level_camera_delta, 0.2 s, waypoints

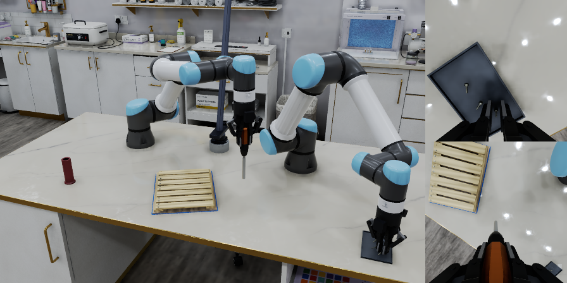R 105 611 1378, 2 100 -1, 95 -1 31, 30. L 540 875 1095, 0 100 0, 60 0 -80, 12. Camera 905, -1 41 91, 100 2 0

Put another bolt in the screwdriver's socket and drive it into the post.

R500499500500500500491 L500500500500500500509
